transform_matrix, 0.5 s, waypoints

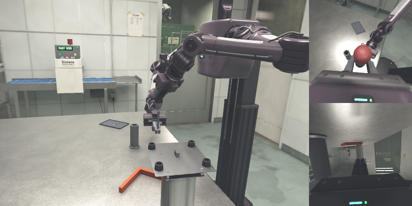R 426 138 84, 13 97 -21, -99 13 0, 2. L 428 148 250, 22 -63 -74, -94 -34 0, 33. Base. Camera 687 989 447, -27 -93 -25, -96 27 3
right matrix: -0.026 -0.991 0.131 0.426 -0.204 0.134 0.970 0.138 -0.979 -0.002 -0.206 0.084; gripper: 0.002
left matrix: 0.250 -0.942 0.224 0.428 -0.699 -0.336 -0.632 0.148 0.670 0.002 -0.742 0.250; gripper: 0.033
base: 0.000 0.000 0.000

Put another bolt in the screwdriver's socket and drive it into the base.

right matrix: -0.074 -0.937 0.341 0.423 -0.193 0.349 0.917 0.139 -0.978 0.002 -0.207 0.084; gripper: 0.000
left matrix: 0.249 -0.942 0.227 0.428 -0.702 -0.337 -0.628 0.149 0.668 -0.003 -0.744 0.250; gripper: 0.000
